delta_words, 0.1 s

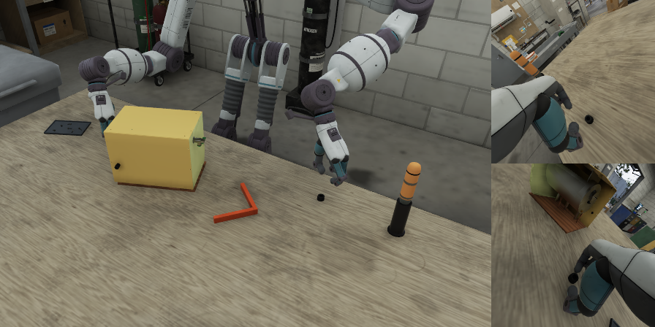R -501 852 1360, 1 100 0, 25 0 -97, 20, tips 24 30 133, 25 86 135, 8 55 93. L 251 787 1019, 0 100 0, -49 0 87, 20, tips 24 -30 133, 25 -87 135, 8 -54 93. Base. Camera 856, 0 58 81, 100 0 0

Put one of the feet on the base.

R down 4 near 1 tipaway 0 close 1t500500500i500500500m500500500 L right 0 open 1t500500500i500500500m500500500 B500500500
